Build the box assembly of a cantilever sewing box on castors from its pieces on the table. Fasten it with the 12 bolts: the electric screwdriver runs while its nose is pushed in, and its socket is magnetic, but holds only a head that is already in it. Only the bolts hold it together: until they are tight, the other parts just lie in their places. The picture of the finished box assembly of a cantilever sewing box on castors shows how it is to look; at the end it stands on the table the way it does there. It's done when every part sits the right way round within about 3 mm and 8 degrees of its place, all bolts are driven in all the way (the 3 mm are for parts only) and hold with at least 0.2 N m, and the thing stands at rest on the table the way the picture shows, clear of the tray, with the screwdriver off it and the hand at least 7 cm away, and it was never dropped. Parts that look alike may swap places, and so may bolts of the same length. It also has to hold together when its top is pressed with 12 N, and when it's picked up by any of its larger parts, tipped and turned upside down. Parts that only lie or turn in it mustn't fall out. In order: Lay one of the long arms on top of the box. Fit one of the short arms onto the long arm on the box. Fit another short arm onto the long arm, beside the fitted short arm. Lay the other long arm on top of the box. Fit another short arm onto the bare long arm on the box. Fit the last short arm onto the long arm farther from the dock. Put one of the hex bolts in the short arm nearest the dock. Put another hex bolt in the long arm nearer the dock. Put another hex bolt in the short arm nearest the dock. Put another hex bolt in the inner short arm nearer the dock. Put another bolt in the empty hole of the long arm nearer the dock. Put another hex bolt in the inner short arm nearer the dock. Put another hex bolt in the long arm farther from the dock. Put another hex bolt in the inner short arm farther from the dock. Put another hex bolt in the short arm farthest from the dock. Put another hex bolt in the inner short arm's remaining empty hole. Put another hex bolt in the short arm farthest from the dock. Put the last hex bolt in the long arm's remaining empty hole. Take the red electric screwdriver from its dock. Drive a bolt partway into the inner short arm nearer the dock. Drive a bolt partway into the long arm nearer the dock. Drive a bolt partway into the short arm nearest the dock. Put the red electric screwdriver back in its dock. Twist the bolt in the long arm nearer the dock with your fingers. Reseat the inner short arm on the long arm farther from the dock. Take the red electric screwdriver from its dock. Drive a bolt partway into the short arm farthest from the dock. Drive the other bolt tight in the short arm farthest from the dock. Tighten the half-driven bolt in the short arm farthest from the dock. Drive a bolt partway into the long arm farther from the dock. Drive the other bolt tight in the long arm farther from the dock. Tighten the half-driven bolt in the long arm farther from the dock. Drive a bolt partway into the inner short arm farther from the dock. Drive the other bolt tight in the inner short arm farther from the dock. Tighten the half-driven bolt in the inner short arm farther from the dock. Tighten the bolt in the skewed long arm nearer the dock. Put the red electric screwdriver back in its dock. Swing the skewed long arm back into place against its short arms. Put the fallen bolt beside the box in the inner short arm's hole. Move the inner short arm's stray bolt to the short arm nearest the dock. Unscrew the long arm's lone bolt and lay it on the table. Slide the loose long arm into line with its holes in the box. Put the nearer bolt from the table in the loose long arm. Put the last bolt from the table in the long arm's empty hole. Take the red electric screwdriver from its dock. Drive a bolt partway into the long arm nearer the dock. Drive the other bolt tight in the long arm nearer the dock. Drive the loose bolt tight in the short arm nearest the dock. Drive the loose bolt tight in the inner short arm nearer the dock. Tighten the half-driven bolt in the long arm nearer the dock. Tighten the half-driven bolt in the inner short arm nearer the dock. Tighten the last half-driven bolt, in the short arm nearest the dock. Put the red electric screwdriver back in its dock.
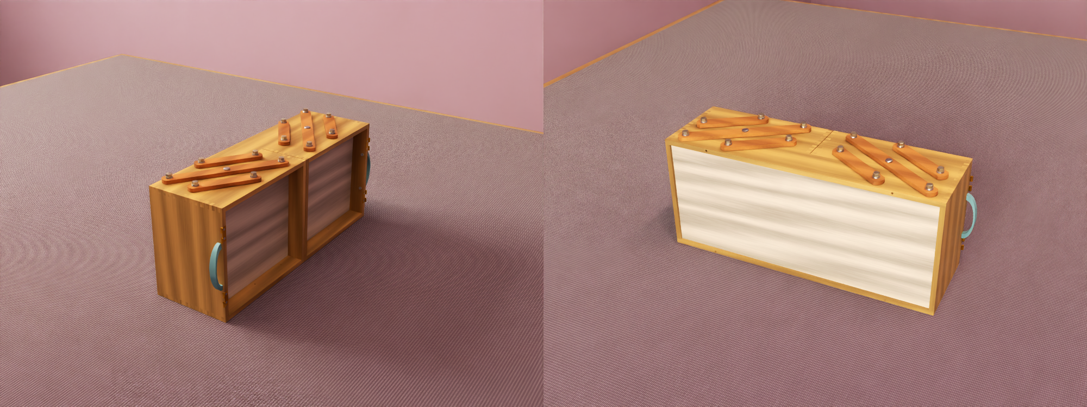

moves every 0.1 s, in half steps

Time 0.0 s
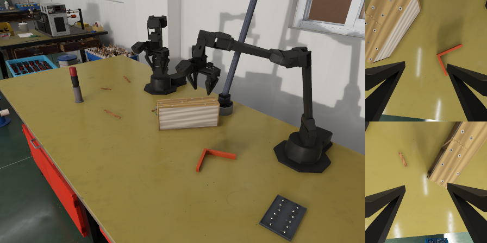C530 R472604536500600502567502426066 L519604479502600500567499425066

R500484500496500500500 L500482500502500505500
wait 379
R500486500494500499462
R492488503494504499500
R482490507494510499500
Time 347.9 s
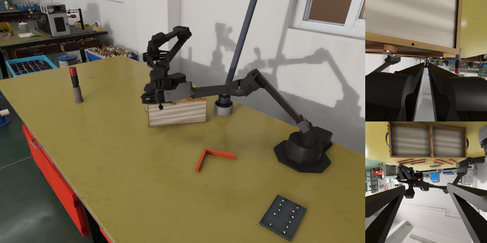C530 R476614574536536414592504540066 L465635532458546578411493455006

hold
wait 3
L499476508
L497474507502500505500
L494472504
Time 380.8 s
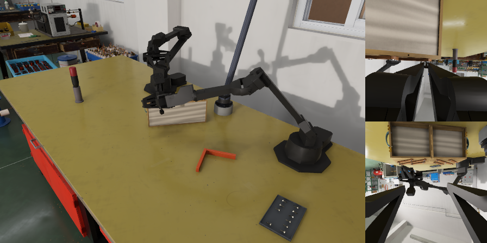C530 R476614574536536414592505540066 L467636523457546578410491456006

L494442495502498510509
hold
hold
hold
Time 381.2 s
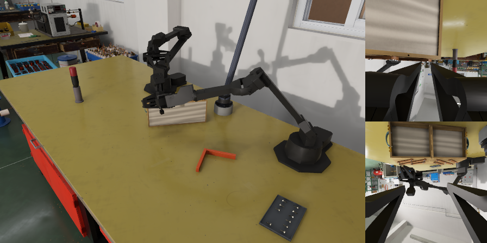C530 R476614574536536414592505540066 L467636523457546578410491456015

hold
L496442494
L499440493
L502434486
L507430479
L515428465498498510500
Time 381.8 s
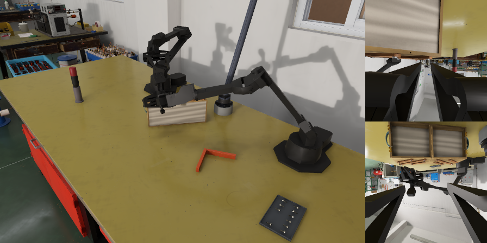C530 R476614574536536414592505540066 L468635522457546578411491456015

L526432450494496508496
L542440435489494506500
L556450420483490503500
L569460404478488501506
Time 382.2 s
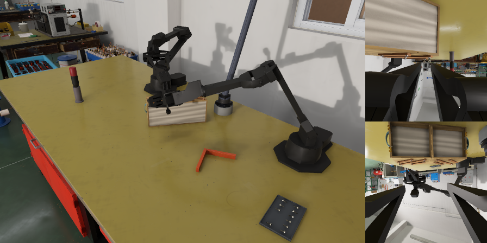C530 R476614574536536414592505540066 L475633513456553573412490454015

L580470393472486499500
L588476386471484496500
L593482386470482493500
L594484387470482493500
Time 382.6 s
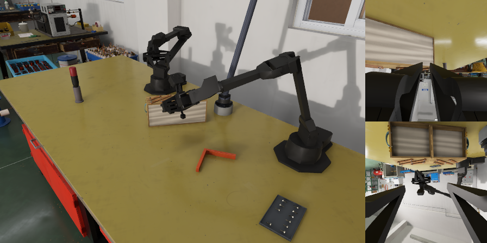C530 R476614574536536414592505540066 L489635496455566560415488449011

L595488389470484493500
L595492391469484491500
L595496391470484489500
L593498390470484489500
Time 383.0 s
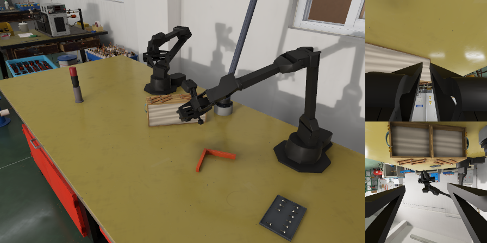C530 R476614574536536414592505540066 L505637480457579544418486445011

L594498388470486489500
L594500387471486487500
L595500385472486485500
L595502385472484483500
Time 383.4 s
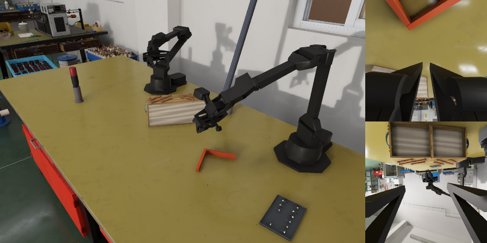C530 R476614574536536414592505540066 L520641462463589528420485442011

L593502384472484483500
L595504385473484481500
L594504387473486481500
L596504387474486480500
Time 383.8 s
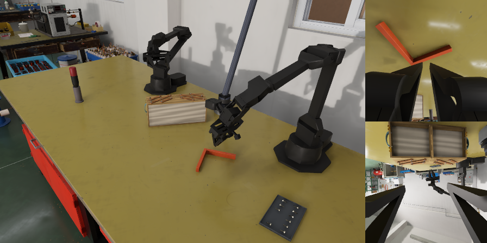C530 R476614574536536414592505540066 L535644445473595513423486438011

L595504389474486480500
L597506390475486478500
L597508390476488476500
L599512391476488474500
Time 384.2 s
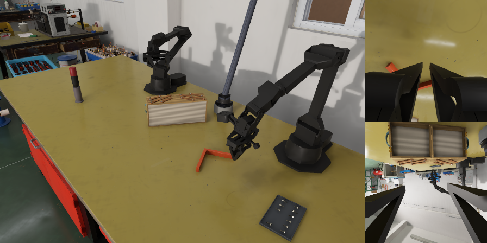C530 R476614574536536414592505540066 L550647428487599499426489434011

L600512389478488475500
L599514391479490473500
L596514392479490473500
L593516395481490474500
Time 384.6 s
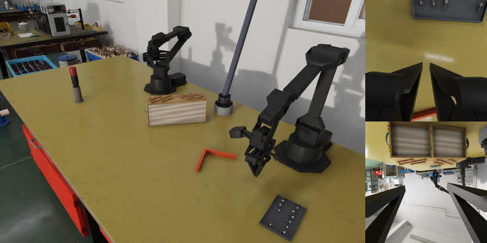C530 R476614574536536414592505540066 L566650411502599487428493431011

L589518399483492475500
L580522409484492477500
L568526425487494481500
L551528444491494485500
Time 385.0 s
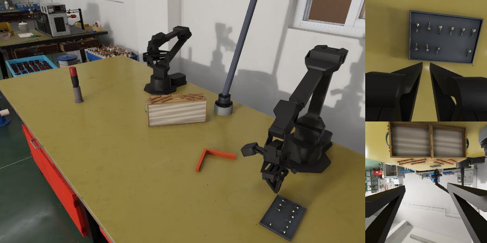C530 R476614574536536414592505540066 L578654397515597480431496428011

L538530464494496489500
L523526477
L512520488
L505512494
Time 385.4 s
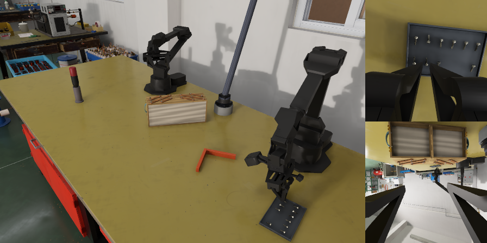C530 R476614574536536414592505540066 L582658394519596479431498428011

hold
hold
hold
hold
hold
hold
hold
L502496496
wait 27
L500498496
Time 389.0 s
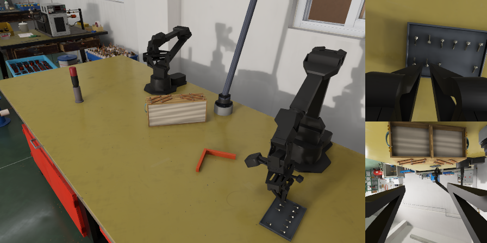C530 R476614574536536414592505540066 L582659394519596479431498428011

L497502497
L497510497499498502500
L496516498500496500500
L496520498
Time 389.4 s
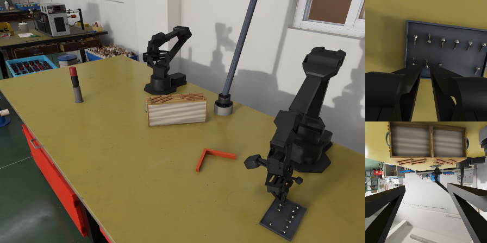C530 R476614574536536414592505540066 L582661394520596480432498427011

L498520499
L496514498
L496510498499500502500
hold
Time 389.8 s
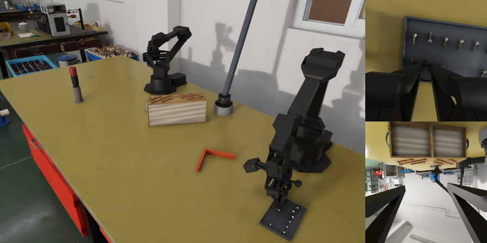C530 R476614574536536414592505540066 L582663394520596480433499426011

hold
L498500499499500502495
hold
hold
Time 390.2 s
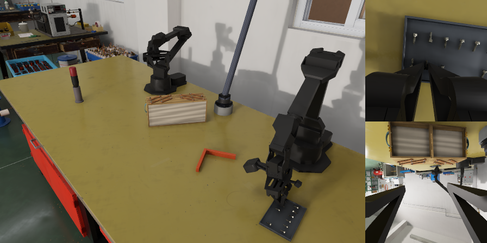C530 R476614574536536414592505540066 L582664394520596480433499426007

hold
hold
L496498498499500502497
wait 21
L495494498
L492482494497500503500
L489472495496502505500
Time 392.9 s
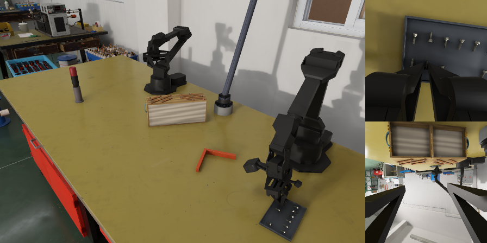C530 R476614574536536414592505540066 L582664394520596481433499426006

L488462497
L481454503494502508500
L476450514496502509500
L465448530499504513500
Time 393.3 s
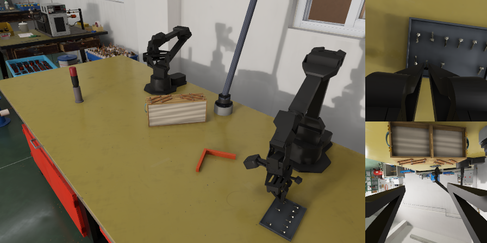C530 R476614574536536414592505540066 L581660396519596481433499426006

L452450549502506516500
L439452567504506521500
L428452584506508527500
L423452595508508530500
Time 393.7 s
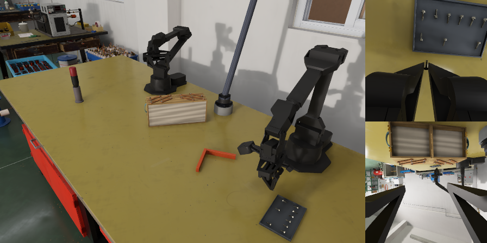C530 R476614574536536414592505540066 L573654405510598483431495428006

L418452599510510531500
L416452600512510532500
L413452601511510534500
L412450603511510534500
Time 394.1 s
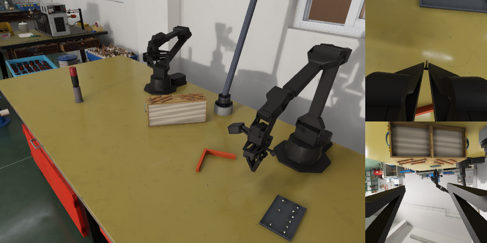C530 R476614574536536414592505540066 L561649420495599490428489431006

L411450607513510534500
L412452610514510533500
L411452611517512531500
L408450612517512531500
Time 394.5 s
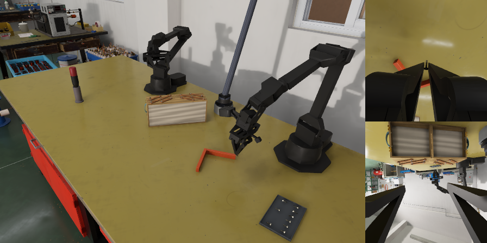C530 R476614574536536414592505540066 L549644438480598499426484434006

L406452612519512530500
L404450613519512530500
L406452613522514529500
L407454614523514528500
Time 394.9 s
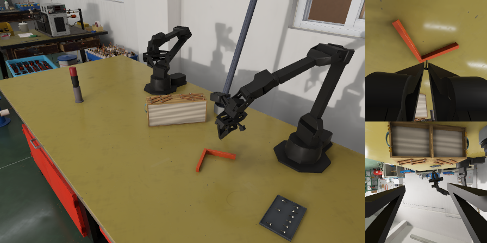C530 R476614574536536414592505540066 L536639455468594511424481438006

L409454615523514528500
L411454616524514526500
L412456614524514526500
L412458614526514525500
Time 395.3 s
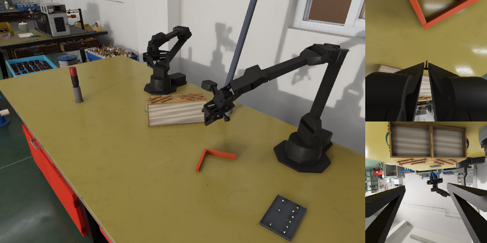C530 R476614574536536414592505540066 L524635473459588525422480441006

L414462615526514525500
L415462617527514523500
L413462621528514521500
L413460621529514519500
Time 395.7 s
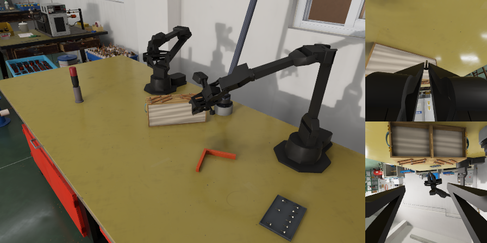C530 R476614574536536414592505540066 L511632490453579540419480444006

L413458621529514517500
L415458622529514517500
L415458622530514516500
L417458623532514516500
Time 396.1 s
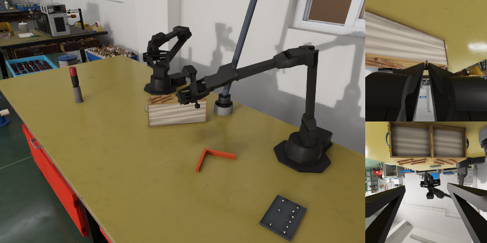C530 R476614574536536414592505540066 L499629508452569554416483448006

L416458625533514515500
L417460623534516513500
L418460619532516512500
L425464609530514511500
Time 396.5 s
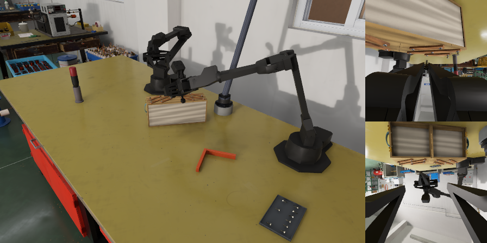C530 R476614574536536414592505540066 L486627526454556568413487452006

L435470596526512510500
L450482578523510508500
L464492561516508507500
L477494542513506506500
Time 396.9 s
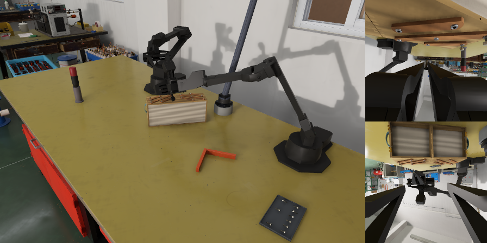C530 R476614574536536414592505540066 L478628539457547577411491455006

L486490527
L490482517508502508500
hold
hold
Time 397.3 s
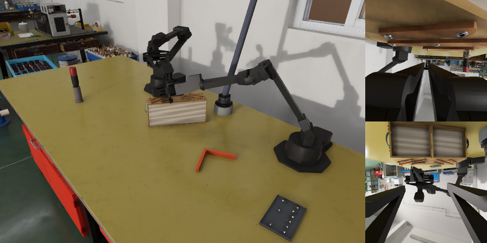C530 R476614574536536414592505540066 L476631541458545578410492456006

L496470509
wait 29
L499472508502502505500
hold
hold
hold
hold
hold
hold
L499474508
L499480508
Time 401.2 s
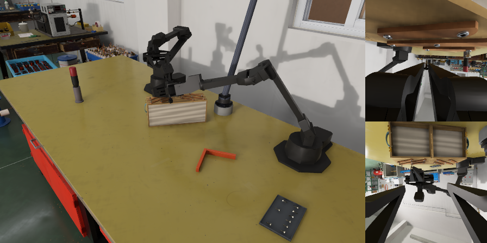C530 R476614574536536414592505540066 L476631541458545579410492457006

L500486509502502505500
L502492510501502503500
L503494508
L503496508
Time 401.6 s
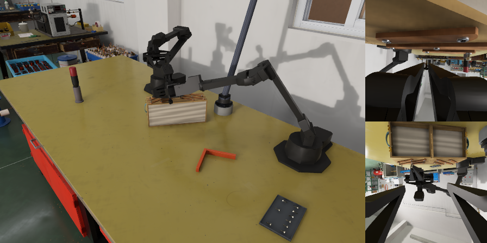C530 R476614574536536414592505540066 L476632541458545579410492457006

L502496510
L502496510
L502494510
L503494508
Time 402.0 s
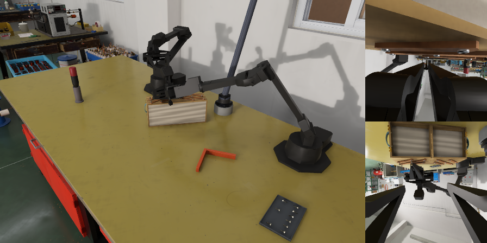C530 R476614574536536414592505540066 L476634542458545579410492457006

L503492508
L503492508
hold
hold
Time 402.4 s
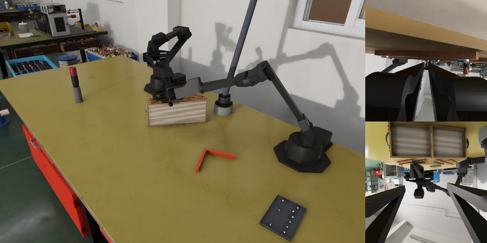C530 R476614574536536414592505540066 L476635542458545579410492457006

hold
hold
hold
hold
hold
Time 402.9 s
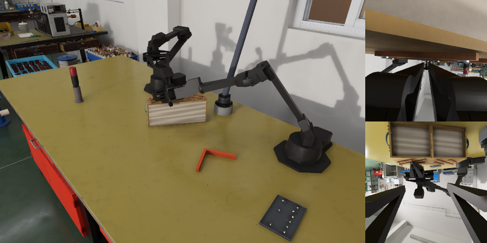C530 R476614574536536414592505540066 L476636542458545579410492457006

L500480509
L497476507502500505500
L494474508
L493472510503502508500
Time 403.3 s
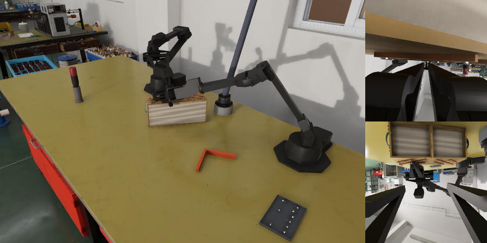C530 R476614574536536414592505540066 L476636542458545579410492457006

L495472511
L497470512
hold
hold
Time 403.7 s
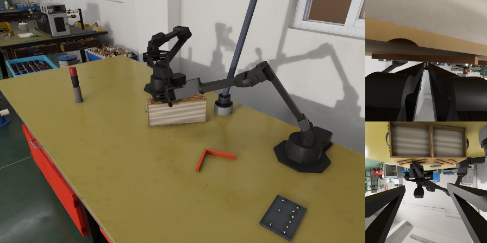C530 R476614574536536414592505540066 L476636542458545579410491457006

hold
hold
hold
hold
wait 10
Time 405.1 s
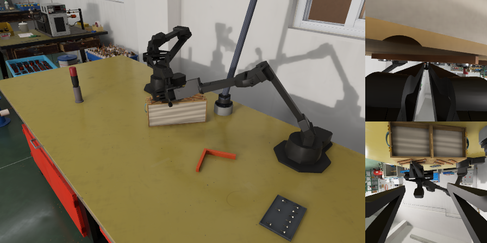C530 R476614574536536414592505540066 L476636542458545579410491457006

hold
hold
hold
hold
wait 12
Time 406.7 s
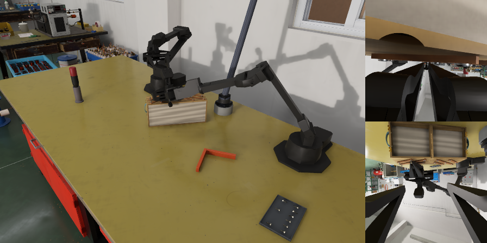C530 R476614574536536414592505540066 L476636542458545579410491457006

hold
hold
hold
hold
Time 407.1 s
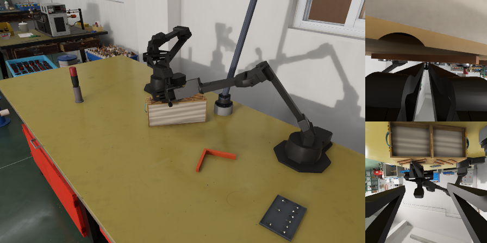C530 R476614574536536414592505540066 L476636542458545579410491457006

L498470510502500505509
hold
hold
hold
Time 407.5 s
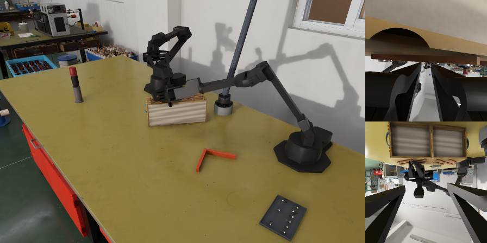C530 R476614574536536414592505540066 L476636542458545579410491457015

L498470510504502506500
L498462504
L499452497503500508500
L499442488
L503434479
L510424467500498509500
L519420454498496510496
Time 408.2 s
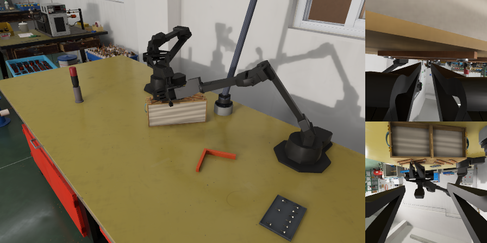C530 R476614574536536414592505540066 L477635541459546579410491458015

L530422439493494510500
L542430425490492509500
L554438408483490508500
L562448396478488505500
